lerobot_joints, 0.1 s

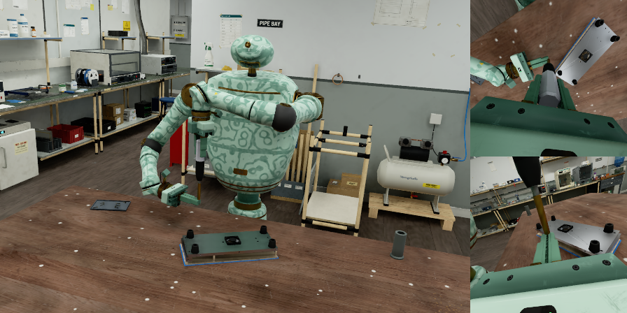R joints 9 41 -33 99 145 -58 94, 372 -100 886, 16 98 -8, 99 -16 0, 2. L joints 97 -3 -80 91 134 -124 100, 374 -90 1078, 0 0 -100, 63 78 0, 29. Torso joints 350. Base. Camera 1757 454 1515, -92 -27 -29, -30 95 5
{"right_j1.pos": 8.5, "right_j2.pos": 40.8, "right_j3.pos": -32.9, "right_j4.pos": 99.1, "right_j5.pos": 144.9, "right_j6.pos": -58.4, "right_j7.pos": 94.1, "right_grip.pos": 2, "left_j1.pos": 96.8, "left_j2.pos": -3.4, "left_j3.pos": -80.2, "left_j4.pos": 91.4, "left_j5.pos": 134.4, "left_j6.pos": -124.4, "left_j7.pos": 99.7, "left_grip.pos": 27, "t1.pos": 349.5, "forward.pos": 0.0, "left.pos": 0.0, "turn_left.pos": 0.0}

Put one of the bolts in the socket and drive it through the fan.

{"right_j1.pos": 8.5, "right_j2.pos": 40.7, "right_j3.pos": -32.8, "right_j4.pos": 99.1, "right_j5.pos": 145.2, "right_j6.pos": -58.6, "right_j7.pos": 94.0, "right_grip.pos": 0, "left_j1.pos": 96.5, "left_j2.pos": -3.4, "left_j3.pos": -80.2, "left_j4.pos": 91.6, "left_j5.pos": 134.0, "left_j6.pos": -124.3, "left_j7.pos": 99.6, "left_grip.pos": 17, "t1.pos": 349.6, "forward.pos": 0.0, "left.pos": 0.3, "turn_left.pos": 0.0}
